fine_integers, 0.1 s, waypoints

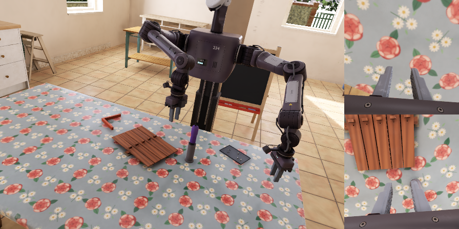R 510 -36 222, 1 0 -100, -93 37 -1, 31. L 546 478 104, 0 -1 -100, -92 -39 0, 31. Base. Camera 1495 277 781, -84 -28 -46, -37 92 12
50970,-3587,22227,-17667,25915,-120,3063,54637,47796,10377,26121,-17355,19,3063,0,0,0

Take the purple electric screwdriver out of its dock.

50935,-3074,24969,-19125,24894,14,3463,54581,48267,10316,26161,-17383,-18,3063,7,-10,5
